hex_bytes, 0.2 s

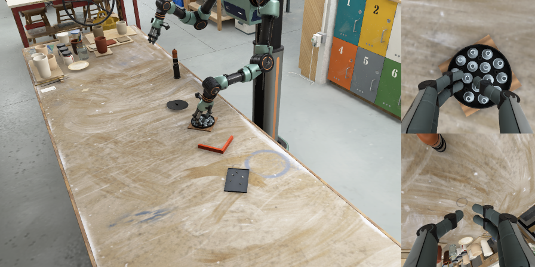R -347 853 2279, -37 93 -8, -36 -22 -91, 16, tips 0 -17 146, 12 16 147, -12 16 147. L -61 1072 1679, -27 94 21, 79 9 60, 16, tips 0 17 145, 12 -16 146, -12 -16 146. Base. Camera 1108, -3 57 82, 100 6 0

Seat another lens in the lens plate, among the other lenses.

800800800800800800DDF80080080080080080080080080081D7F37D680077180BDED800800800800800800800800800800800800
